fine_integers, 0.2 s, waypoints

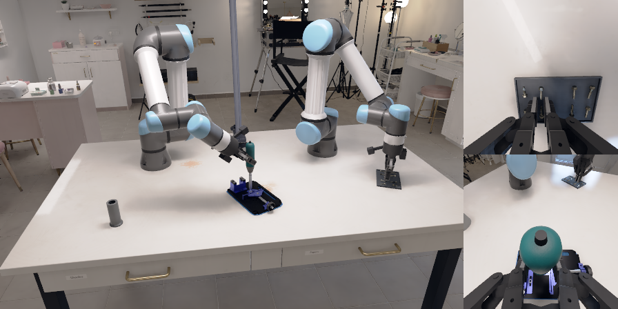R 416 -19 170, -31 67 -67, 90 43 0, 35. L 404 580 43, 0 0 -100, -89 45 0, 10. Camera 1625 -210 785, -89 9 -44, 12 99 -3
41553,-1897,16975,-12724,-20087,-5687,3493,40418,57989,4319,16413,-26752,-55,1000

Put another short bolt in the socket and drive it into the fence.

41539,-1963,16716,-12718,-20079,-5703,2503,40416,57996,4326,16413,-26752,-54,1000
